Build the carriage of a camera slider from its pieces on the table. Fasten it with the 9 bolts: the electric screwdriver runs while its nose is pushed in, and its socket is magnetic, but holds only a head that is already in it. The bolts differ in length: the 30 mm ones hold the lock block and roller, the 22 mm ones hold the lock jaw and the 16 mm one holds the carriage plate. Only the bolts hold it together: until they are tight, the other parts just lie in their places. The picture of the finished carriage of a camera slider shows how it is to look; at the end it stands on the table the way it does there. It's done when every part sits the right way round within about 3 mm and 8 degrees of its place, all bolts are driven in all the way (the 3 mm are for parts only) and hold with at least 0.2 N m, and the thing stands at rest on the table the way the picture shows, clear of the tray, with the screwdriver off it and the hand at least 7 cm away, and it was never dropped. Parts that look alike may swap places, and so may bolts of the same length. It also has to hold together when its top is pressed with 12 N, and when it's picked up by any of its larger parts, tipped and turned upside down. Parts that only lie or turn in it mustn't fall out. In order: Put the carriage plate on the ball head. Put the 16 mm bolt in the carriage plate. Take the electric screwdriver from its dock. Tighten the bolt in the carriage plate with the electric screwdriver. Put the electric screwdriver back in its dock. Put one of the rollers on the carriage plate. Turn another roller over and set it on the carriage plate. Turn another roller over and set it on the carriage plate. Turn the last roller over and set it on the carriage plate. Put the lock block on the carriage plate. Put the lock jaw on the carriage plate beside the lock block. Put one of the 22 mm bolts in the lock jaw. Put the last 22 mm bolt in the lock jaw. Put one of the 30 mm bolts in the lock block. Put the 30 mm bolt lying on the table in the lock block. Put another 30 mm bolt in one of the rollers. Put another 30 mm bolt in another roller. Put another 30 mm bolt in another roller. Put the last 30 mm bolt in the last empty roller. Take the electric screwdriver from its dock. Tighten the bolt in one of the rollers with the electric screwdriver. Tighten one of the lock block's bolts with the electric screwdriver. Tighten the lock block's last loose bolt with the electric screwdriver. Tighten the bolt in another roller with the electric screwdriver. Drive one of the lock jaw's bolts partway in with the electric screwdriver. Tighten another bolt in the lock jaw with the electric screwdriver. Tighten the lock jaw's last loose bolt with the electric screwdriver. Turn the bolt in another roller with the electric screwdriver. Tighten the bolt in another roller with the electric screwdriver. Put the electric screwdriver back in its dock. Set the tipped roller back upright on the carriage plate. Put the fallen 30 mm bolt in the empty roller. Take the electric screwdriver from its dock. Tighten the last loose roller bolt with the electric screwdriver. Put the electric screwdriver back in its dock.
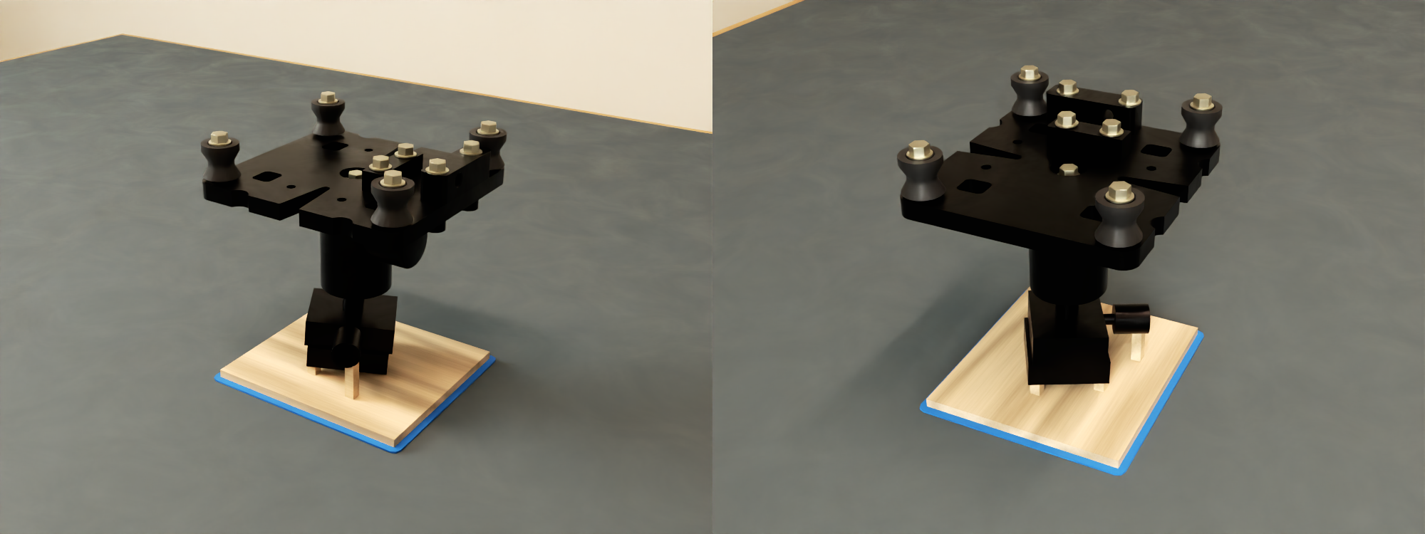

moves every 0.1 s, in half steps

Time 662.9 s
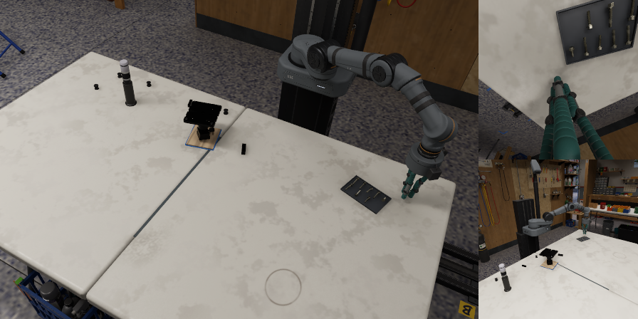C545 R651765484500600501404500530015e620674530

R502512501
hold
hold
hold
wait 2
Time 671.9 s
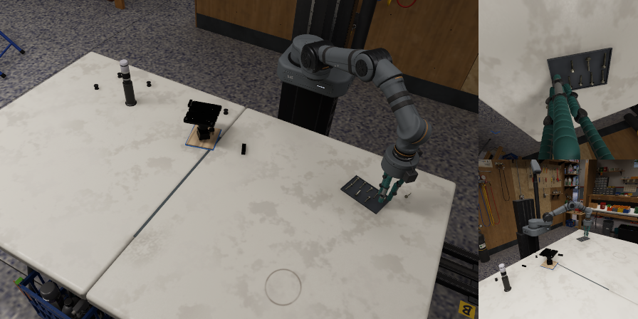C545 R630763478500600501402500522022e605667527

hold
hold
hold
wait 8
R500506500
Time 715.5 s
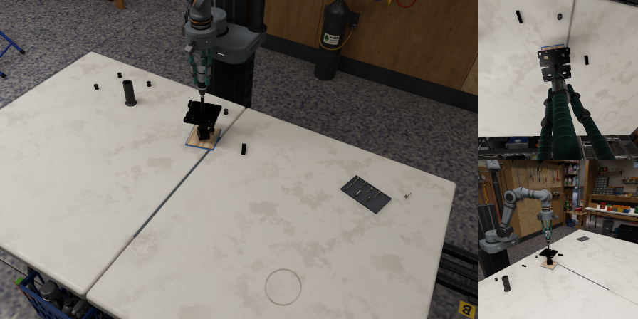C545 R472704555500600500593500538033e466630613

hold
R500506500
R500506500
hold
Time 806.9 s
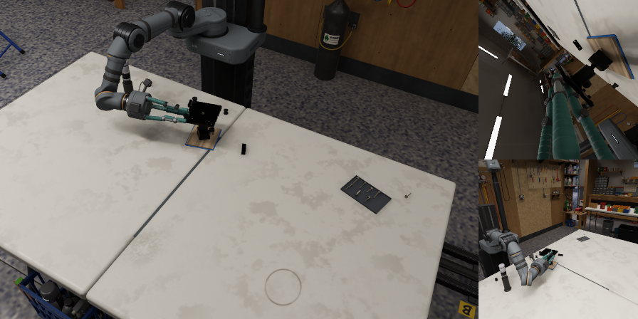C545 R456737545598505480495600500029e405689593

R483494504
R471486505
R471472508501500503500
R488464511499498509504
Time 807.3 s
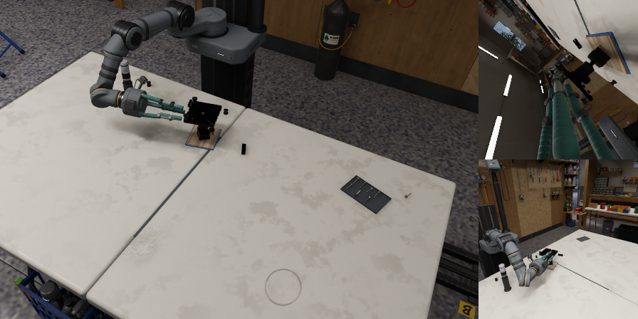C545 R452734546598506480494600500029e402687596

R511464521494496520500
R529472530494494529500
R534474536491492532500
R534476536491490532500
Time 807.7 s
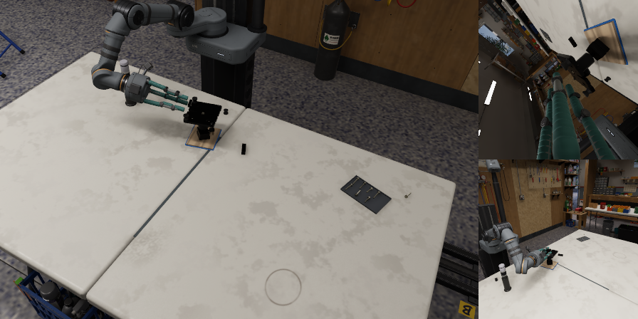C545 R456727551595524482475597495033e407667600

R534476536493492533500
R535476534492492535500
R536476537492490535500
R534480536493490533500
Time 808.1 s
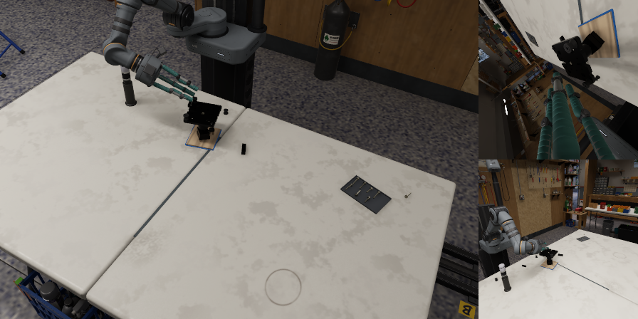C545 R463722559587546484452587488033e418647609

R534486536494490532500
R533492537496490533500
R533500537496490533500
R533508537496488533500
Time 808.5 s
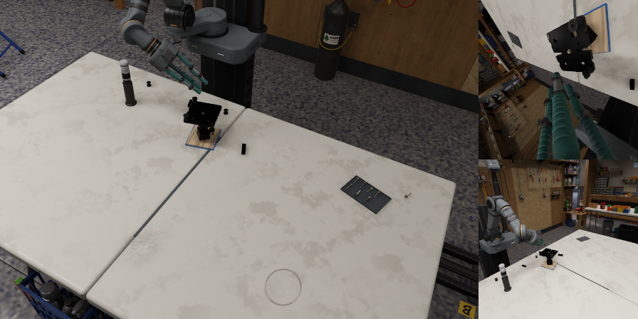C545 R471720567574566487433572481033e431635620

R531518536496486533500
R531526536496486533500
R531532534498486534500
R531538534499486532500
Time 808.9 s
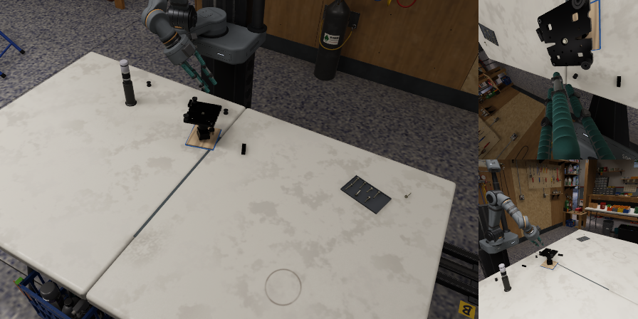C545 R477725575557582491420553471033e442629628

R533546535499486532500
R530552538500486533500
R529558540501484532500
R530560538501484532504
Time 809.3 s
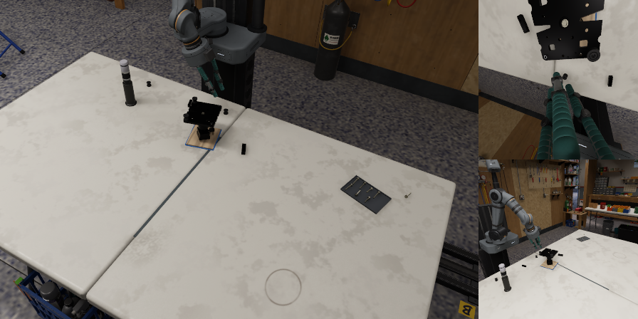C545 R484736582537593496413533462033e452627628

R529560537501484532500
R530560535500486533500
R530560535500486533497
R530556531500486531500e576512462
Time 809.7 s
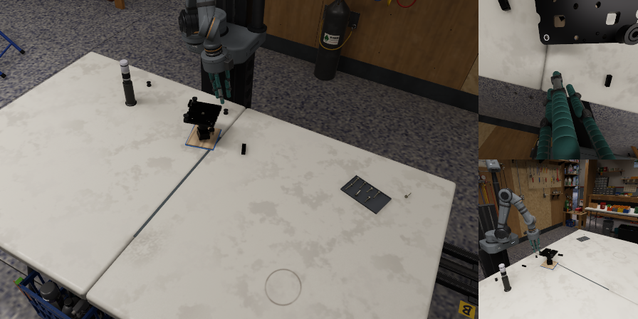C545 R491750590514599499413512452037e467628622

R526548526500488526500
R519542519500492519500e560520469
R512536510501496510500
R504528505
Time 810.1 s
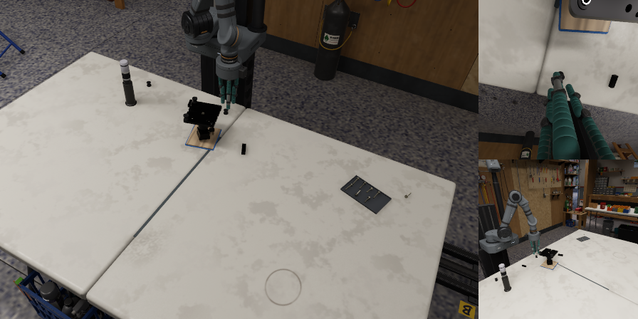C545 R495759594500600500416500446034e480632615

R499514502
hold
hold
hold
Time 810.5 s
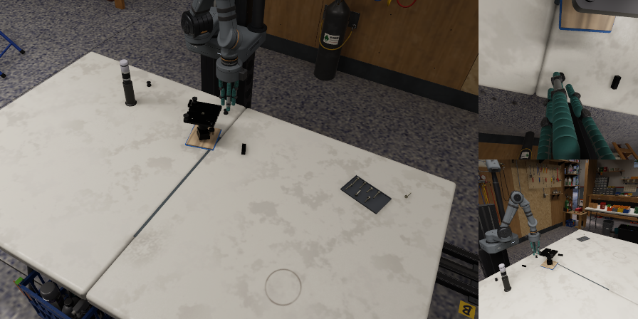C545 R495761594500600500416500446034e481633614

hold
hold
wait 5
R500512500e499512494
R498526499
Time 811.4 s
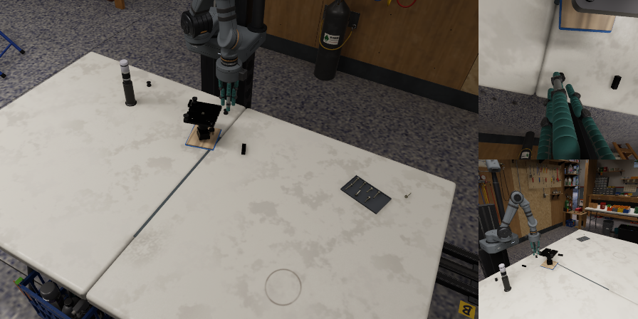C545 R495762594500600500415500447034e481634613

R498532499e507524481
R501530498
R502518501
R502506501
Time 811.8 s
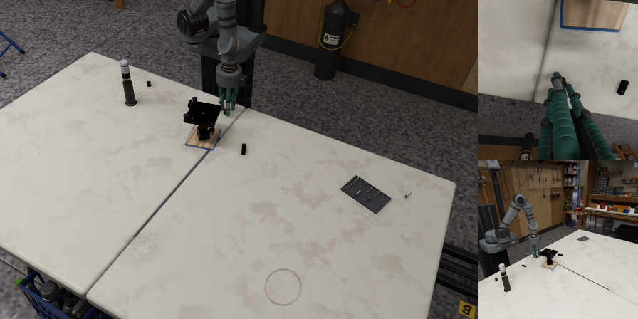C545 R495768594500600500416500446034e483638610

hold
R500500500500500500466
hold
hold
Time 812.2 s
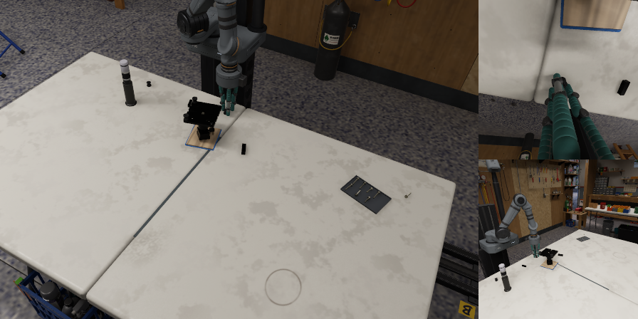C545 R495768594500600500416500446025e483638610

hold
hold
hold
hold
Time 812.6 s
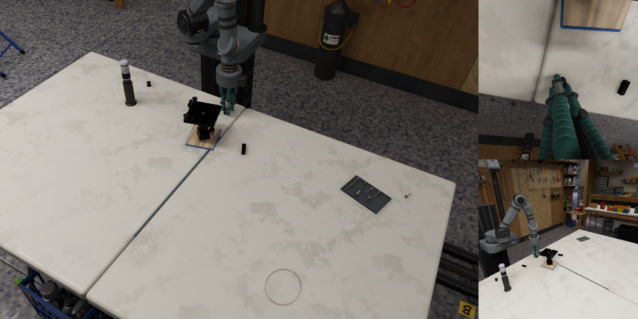C545 R495768594500600500416500446024e483638610

hold
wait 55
R500492500
R498474499e474486526
R496458495499504494500
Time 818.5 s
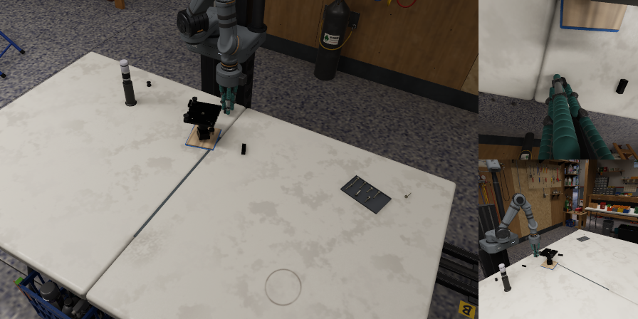C545 R495766594500600500416500446023e481637612

R490452489500508486500
R485452483500510477500e413482537
R479450477502512471500
R475446475500514467500
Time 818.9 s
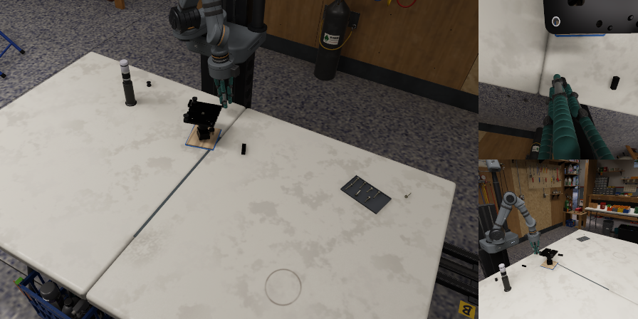C545 R492755591514599499413512453023e465632620

R479446470498516466500
R479446470500516467500
R476446471500514467500
R475448472500514467500
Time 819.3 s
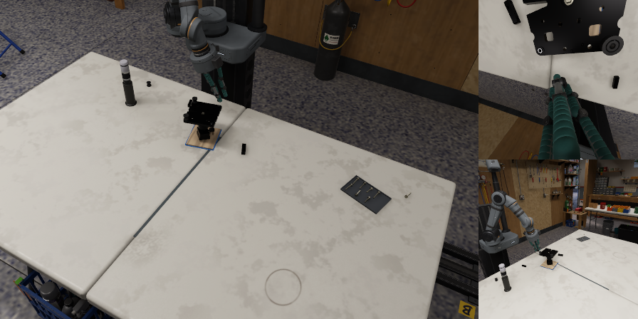C545 R487743585537593495413533463023e449631627

R477450473500514467500
R477454473500514467500
R477460473501514468500
R477466473501512468500
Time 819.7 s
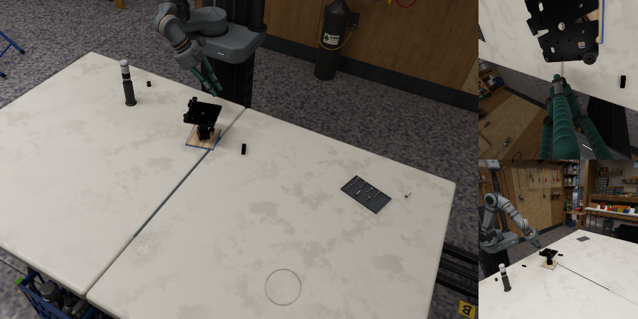C545 R482733579558581490420553472023e438632629

R477470473502512466500
R477474473504512467500
R475480472504512467500
R475486472505510465500
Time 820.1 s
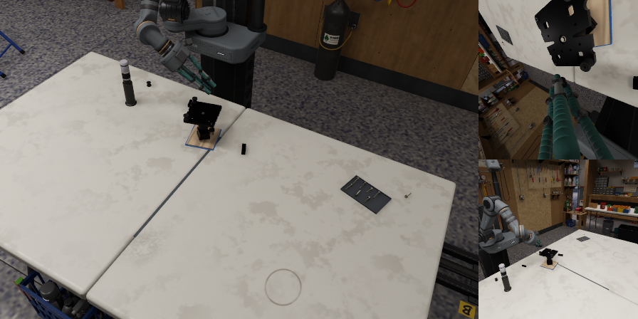C545 R477727573574565487433572480023e429637625

R477490473505510465500
R475496475507508467500
R474502477507508467500
R475506475507508467500
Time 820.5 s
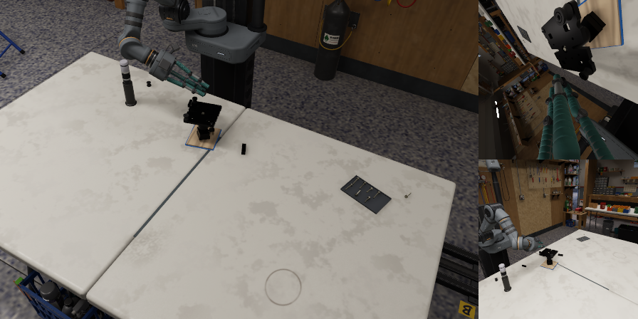C545 R471726568588545485453587487023e419648616

R474508474507508467500
R474510474509506468500
R474512474508506465500
R475512475508508465500
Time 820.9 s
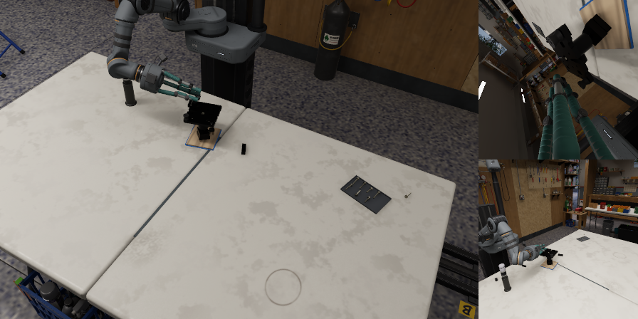C545 R466728563596523483476597494023e409664608

R474508474507508467500
R476510478506508471500
R485518483506506480500
R492526490503504488500
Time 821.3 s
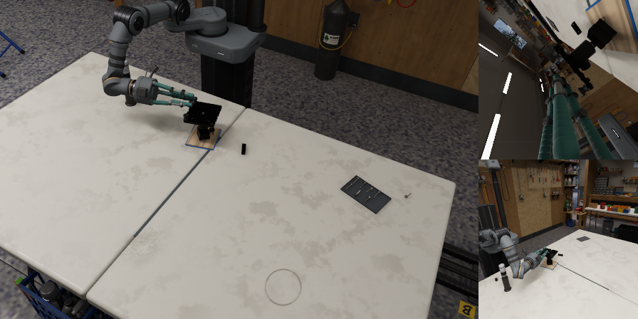C545 R461730558598503479497600500023e404679603

R497528493502502494500
R499524497
R500512500
hold
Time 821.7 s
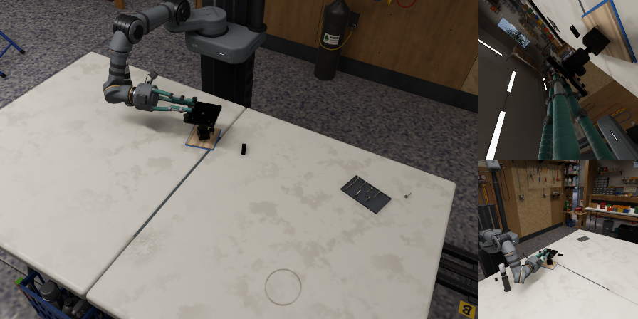C545 R460735557598500478500600500023e403685602

hold
hold
hold
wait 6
R500504500
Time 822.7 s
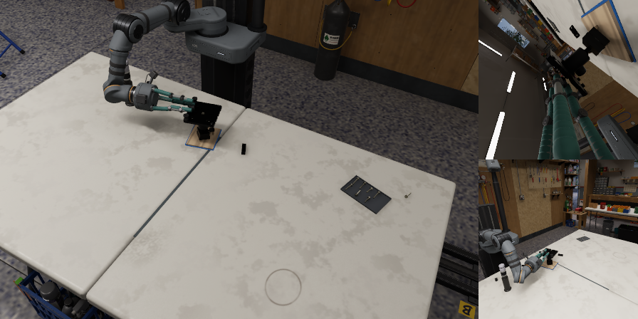C545 R460735557598501478499600500023e403685602

R500508500
R502508501
R502508501500502500500
R502508501
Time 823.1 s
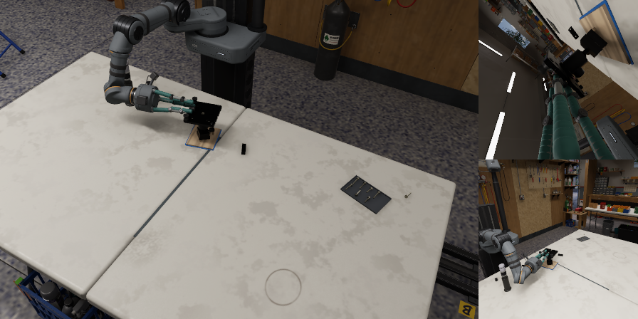C545 R461737557597500477500600500023e403686601

R500504500
R500500500
hold
hold
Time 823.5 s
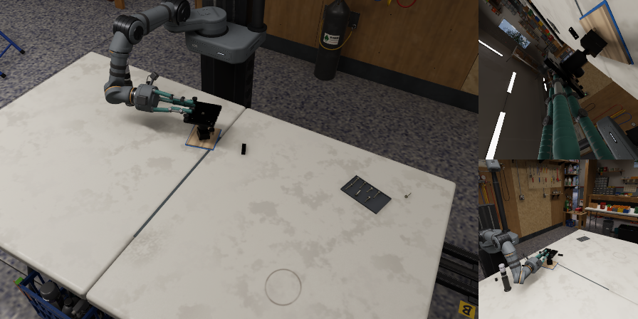C545 R461737557597501477499600500023e403686602

hold
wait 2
R500500500500500500514
R500500500500500500503
hold
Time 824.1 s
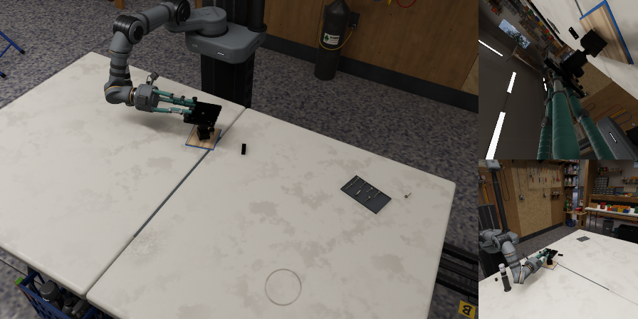C545 R461737557597501477500600500027e403686602

hold
hold
hold
R500500500500500500506
R500498500
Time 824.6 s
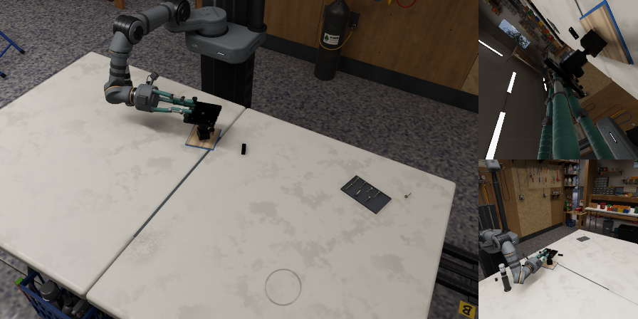C545 R461737557597501477499600500028e403686602

R500496500
hold
hold
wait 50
R496498500
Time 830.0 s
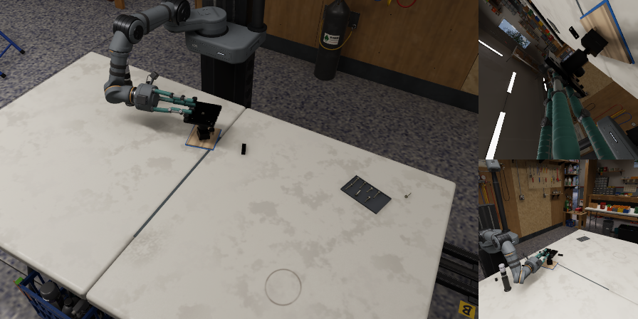C545 R461736557597501477500600500033e403686602

R483496504
R472488506
R471474505499498502500
R481464504493498507500
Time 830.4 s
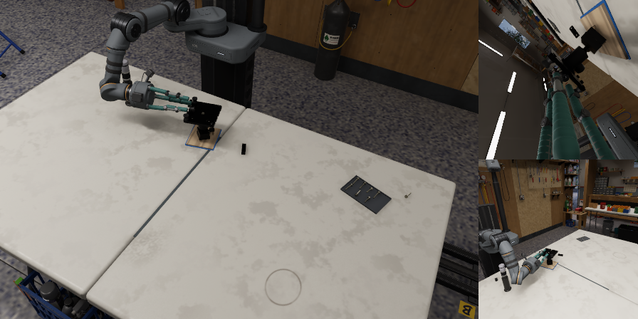C545 R456733558597501478499600500033e400684604

R494462501484496518500
R504462500475492529500
R508460498468490539500
R510458499462488545500
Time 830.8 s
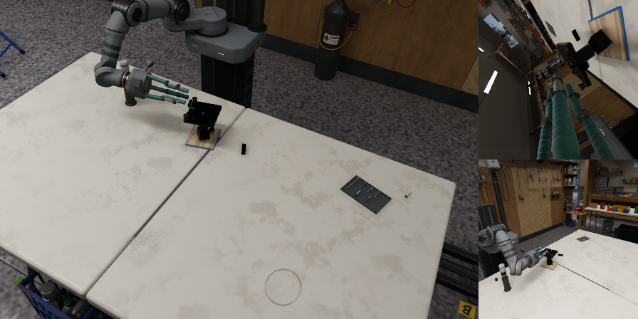C545 R456725558597517480479596483033e404669608

R512458500457484549500
R513464499454480554500
R513474499456474555500
R512482500459470554500
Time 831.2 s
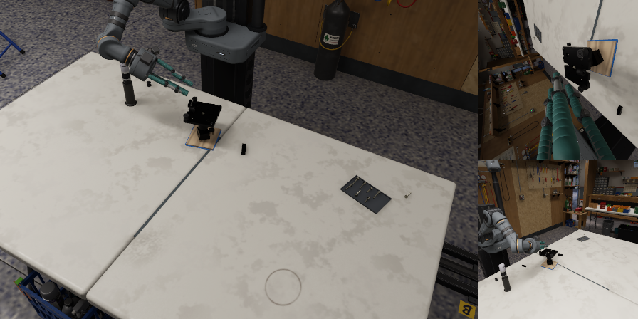C545 R458717558586548483451571449033e414650616

R511492497461466554500
R511500497464460553500
R511504497467456552500
R511506497470454552500
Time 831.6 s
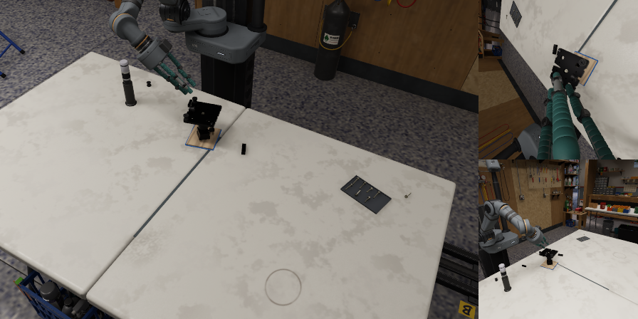C545 R460717558566575488450532420033e425641620

R508508498475450551500
R508512498481448549500
R509518496484446549500
R508520498487444546500
